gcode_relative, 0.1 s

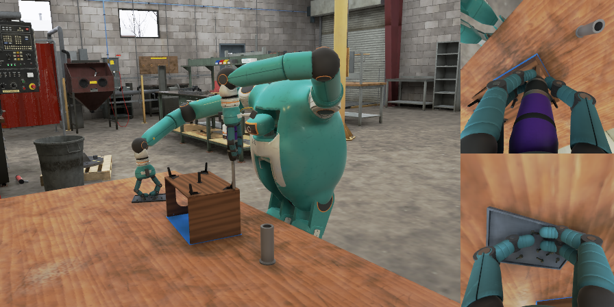R 484 -387 763, -8 10 -99, -99 7 9, 7, tips 0 -13 129, 12 11 131, -12 11 130. L 396 207 1052, -6 2 -100, 66 75 -2, 17, tips 0 20 145, 12 -9 146, -12 -20 145. Base. Camera 1099 1338 1319, -51 -84 -20, -85 52 -3

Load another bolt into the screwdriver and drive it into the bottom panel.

T1 G91 G1 X0.0 Y0.0 Z0.0 A0.0 B0.0 C0.0 S10.8
T2 G91 G1 X0.5 Y0.7 Z0.0 A-0.1 B-0.1 C-5.7 S2.5
